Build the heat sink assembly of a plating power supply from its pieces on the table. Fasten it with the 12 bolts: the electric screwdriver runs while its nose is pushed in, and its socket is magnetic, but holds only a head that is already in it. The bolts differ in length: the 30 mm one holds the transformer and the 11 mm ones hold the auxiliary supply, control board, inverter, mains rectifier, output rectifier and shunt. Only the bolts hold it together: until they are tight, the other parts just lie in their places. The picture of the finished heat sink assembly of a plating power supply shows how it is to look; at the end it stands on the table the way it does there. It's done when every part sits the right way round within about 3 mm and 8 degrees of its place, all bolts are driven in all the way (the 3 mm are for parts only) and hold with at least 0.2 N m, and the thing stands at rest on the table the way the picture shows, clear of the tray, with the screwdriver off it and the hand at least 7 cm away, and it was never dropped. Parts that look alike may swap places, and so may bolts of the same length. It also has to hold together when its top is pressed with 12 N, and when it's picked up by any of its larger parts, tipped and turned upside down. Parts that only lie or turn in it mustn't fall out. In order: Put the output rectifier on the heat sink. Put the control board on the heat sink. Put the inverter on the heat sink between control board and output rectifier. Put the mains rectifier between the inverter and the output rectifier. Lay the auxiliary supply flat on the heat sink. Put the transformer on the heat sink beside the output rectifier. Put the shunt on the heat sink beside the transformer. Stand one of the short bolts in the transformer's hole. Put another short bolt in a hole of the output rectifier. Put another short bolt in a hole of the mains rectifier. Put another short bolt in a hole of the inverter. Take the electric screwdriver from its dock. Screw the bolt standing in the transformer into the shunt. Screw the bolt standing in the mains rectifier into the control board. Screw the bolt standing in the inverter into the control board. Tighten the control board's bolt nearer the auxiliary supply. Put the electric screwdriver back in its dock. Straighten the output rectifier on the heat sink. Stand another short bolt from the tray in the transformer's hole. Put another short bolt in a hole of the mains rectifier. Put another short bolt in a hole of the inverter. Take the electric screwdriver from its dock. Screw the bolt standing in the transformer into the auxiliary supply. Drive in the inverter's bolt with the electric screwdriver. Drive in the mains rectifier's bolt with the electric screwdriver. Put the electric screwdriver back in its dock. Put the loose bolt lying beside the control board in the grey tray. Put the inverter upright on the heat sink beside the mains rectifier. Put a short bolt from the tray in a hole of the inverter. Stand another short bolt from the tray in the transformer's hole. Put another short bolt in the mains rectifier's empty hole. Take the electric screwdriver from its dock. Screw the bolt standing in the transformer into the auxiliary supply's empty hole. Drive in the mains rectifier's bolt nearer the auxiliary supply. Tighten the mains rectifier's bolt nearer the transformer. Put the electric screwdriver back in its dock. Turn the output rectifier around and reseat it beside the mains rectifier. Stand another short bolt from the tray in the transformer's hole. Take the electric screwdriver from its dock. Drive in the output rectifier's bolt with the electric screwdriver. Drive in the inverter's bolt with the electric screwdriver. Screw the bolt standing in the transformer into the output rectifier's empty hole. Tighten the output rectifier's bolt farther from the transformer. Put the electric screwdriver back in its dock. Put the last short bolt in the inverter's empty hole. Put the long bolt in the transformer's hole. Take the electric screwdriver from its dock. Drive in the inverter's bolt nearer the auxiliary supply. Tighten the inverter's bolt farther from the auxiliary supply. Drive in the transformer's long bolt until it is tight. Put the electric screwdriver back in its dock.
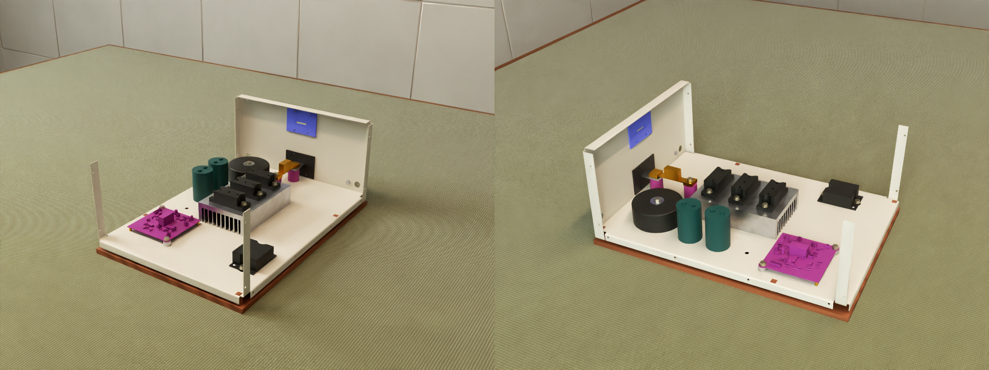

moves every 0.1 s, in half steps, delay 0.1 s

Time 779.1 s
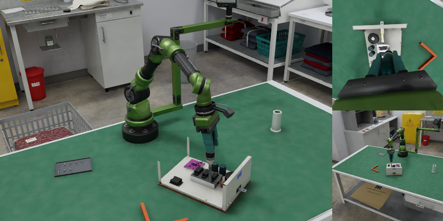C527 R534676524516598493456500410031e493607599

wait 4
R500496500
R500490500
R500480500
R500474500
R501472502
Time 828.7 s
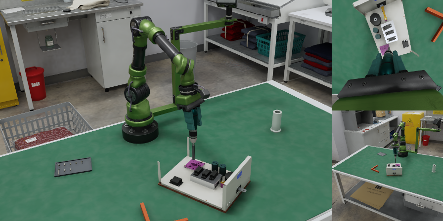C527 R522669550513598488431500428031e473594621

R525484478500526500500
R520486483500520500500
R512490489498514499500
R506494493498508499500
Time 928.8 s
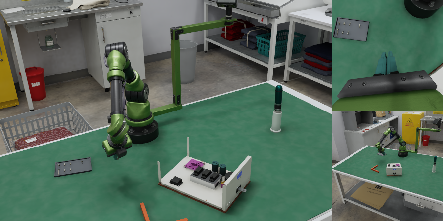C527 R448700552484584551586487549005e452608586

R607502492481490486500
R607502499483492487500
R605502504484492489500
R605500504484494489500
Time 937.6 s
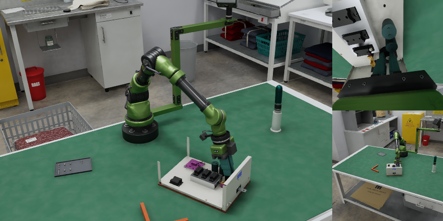C527 R551712536522596484558500582014e485615582

R493474502
R479474502503502503500
R458474506508504507500
R434472510514506510500
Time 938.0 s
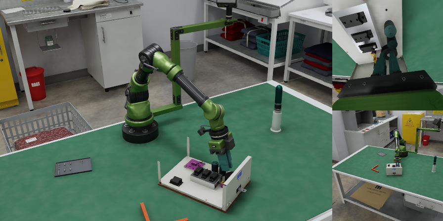C527 R548707537521597486559499581014e483612585

R415472512519508514505
R404470513520508516500
R401470516522508517500
R401474518522508517500
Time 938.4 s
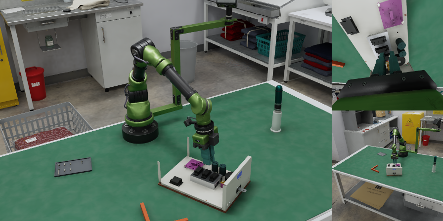C527 R529701540510599497563495577019e476607588

R400478520522510517500
R396480519522510517500
R395482516522510517500
R393482516521508519500
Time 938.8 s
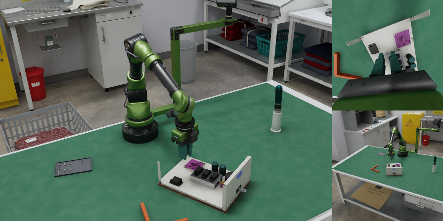C527 R508696544499599513569491572019e469604592

R390484517523508520505
R390490519524510518500
R390496519524510518500
R390498517521510519500
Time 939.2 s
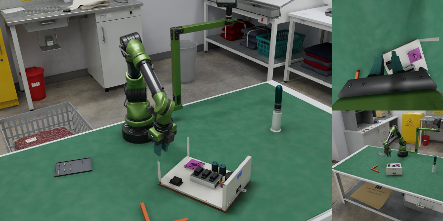C527 R485693548489595529575489565024e464603593

R392496513520508516500
R394496512518508516500
R394496512518508516500e471510485
R396498513519506514500
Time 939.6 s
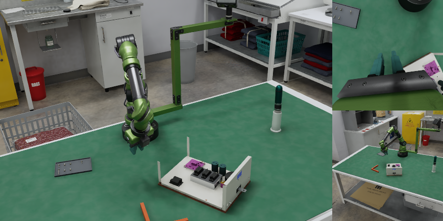C527 R462692551480588543581489558024e460603592

R395502514519508514500
R399506518522508517500
R398512519523510520500
R397520521523510520500
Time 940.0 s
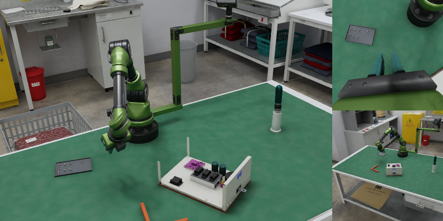C527 R440693554474577558585490552024e454607588

R397526523523510520500
R401532524525510520500
R406538522524510518500
R409544517520508516500
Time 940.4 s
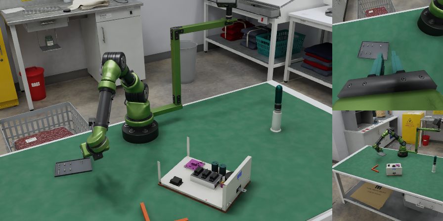C527 R418699559470561573590494543024e449615579

R414546514518508516500
R421548512519506514500
R433550509515504513500
R452548508510504509500
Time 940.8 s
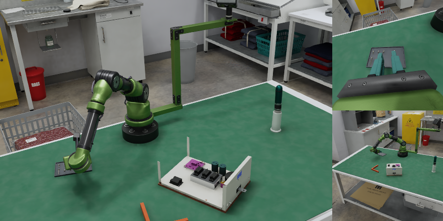C527 R401709562468547583593498537024e443629569

R471542506505502506500e477542485
R487528502
R496516501
R500508500
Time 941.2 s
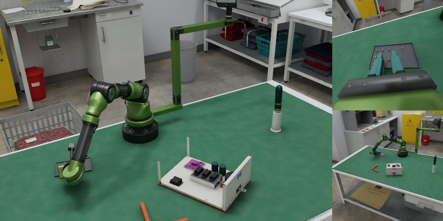C527 R395716563468543585594500535024e438638565

hold
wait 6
R500500500500500500495
hold
hold
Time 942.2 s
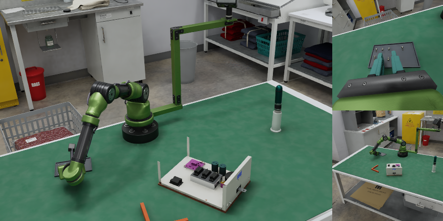C527 R395717563468543584593500536024e438638565

hold
R500500500500500500495
hold
R500500500500500500496
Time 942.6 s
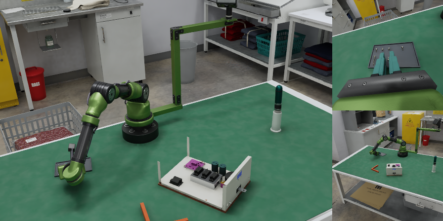C527 R395717563468543584593500536014e438638565

hold
hold
R499502502
R499506504
R499510504
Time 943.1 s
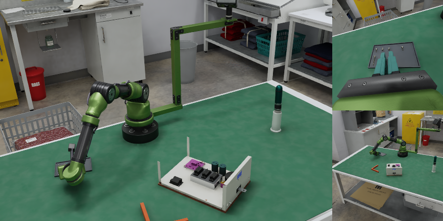C527 R395717563468543584593500536009e438638565

R498512506
hold
hold
hold
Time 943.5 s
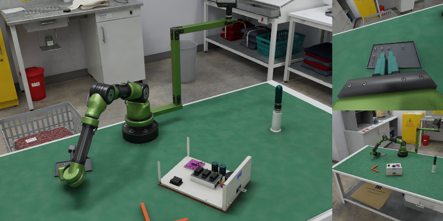C527 R395719564468543584593500536009e437639565

hold
hold
hold
R498500499
hold
R498500499
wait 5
R500502500
hold
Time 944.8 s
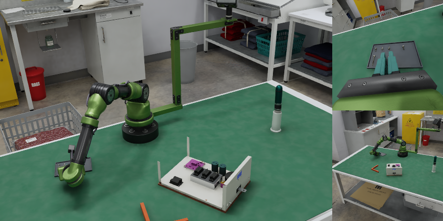C527 R394719564468543584593500536009e437639565

hold
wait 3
R500500500502500501497
hold
hold
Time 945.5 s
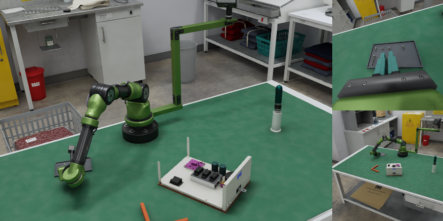C527 R394719564468543585593500536009e437640565

R500500500500500500508
R500500500500500500497
hold
hold
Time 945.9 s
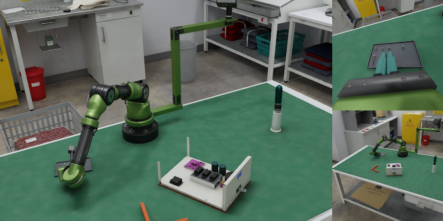C527 R394719564468542585593500536005e437640564

R500500500500500500497
hold
hold
hold
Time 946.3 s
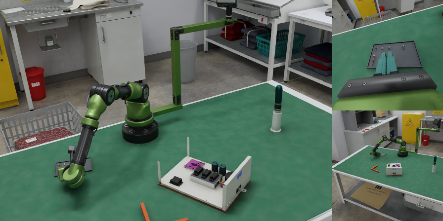C527 R394719564468542585593500536005e437640564

hold
R500500500500500500508
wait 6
R500500500500500500506
R500496500
R500490500
R500484500
R502478501498500499500
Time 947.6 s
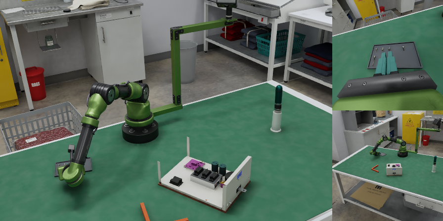C527 R394718564468542585593500536005e438639565

R517474499494502500500
R534470498489506501500
R556464494485508502500
R576458490479512502500
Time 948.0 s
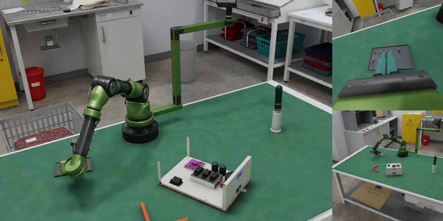C527 R399712564470547583594502533005e440633567

R590456485474514505500
R596458481472516504500e525438543
R597464477470518503500
R594472474470518502500
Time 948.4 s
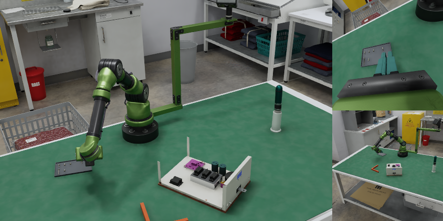C527 R419703560476562574597511522005e446620575

R592480473470516503500
R589486475470516503500
R589490476468516503500
R586494478468518503500
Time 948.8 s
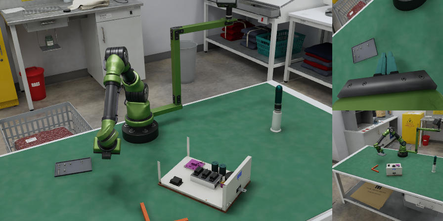C527 R438699555482577561598517508005e451611582

R587498480468518503500
R589498483470516503500
R595498489470516503500
R598500494472516504500
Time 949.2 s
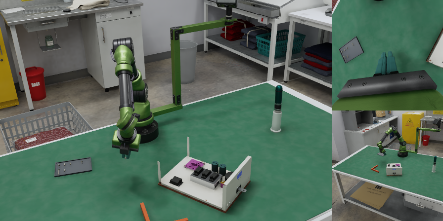C527 R457698551486589543598519491005e457605589

R601502499472514502500
R604504502472514502500
R604504500472514502500
R604504496472516504500
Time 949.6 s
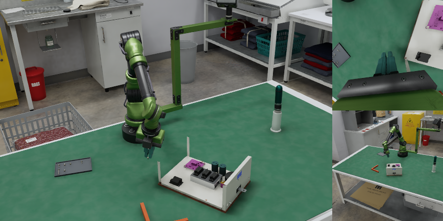C527 R479699551488596525595519477005e464601596

R601506491470516503500
R601508484468516503500
R601510484468516503500
R600508486468518503500
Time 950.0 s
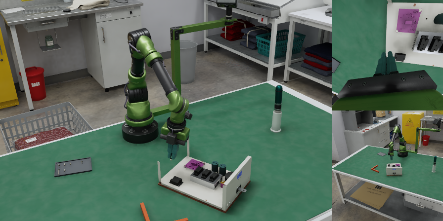C527 R501700549486599505591515462005e472600599

R597506483468518503500
R596506481468516503500e548518492
R591510483470516503500
R583512487472514502500
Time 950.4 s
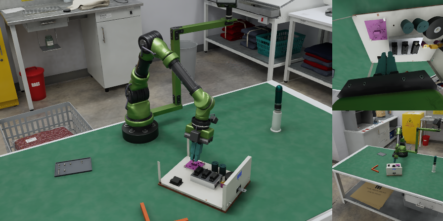C527 R522702545483597484586507449005e482603598

R561518491479510502500
R538526493487506500500
R518526495494504500500
R507520498
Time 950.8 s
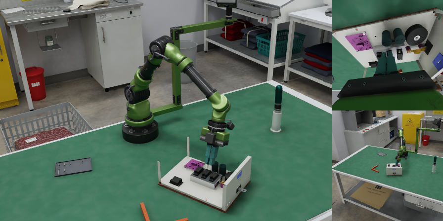C527 R534707543480594473582501443005e493608597

R500510500
hold
hold
R500500500
hold
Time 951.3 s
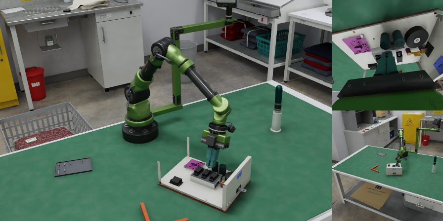C527 R534709543480594472582501442005e494609596

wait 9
R502504501
R504506501
hold
hold
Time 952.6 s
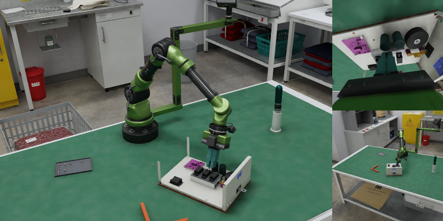C527 R535709543480594472582501442005e495610596

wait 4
R500502500
R501504498
hold
R500502500
R500504500
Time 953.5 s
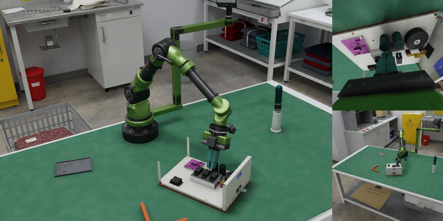C527 R535710543480594472582501442005e495610595

R500506500
R500506500
hold
hold
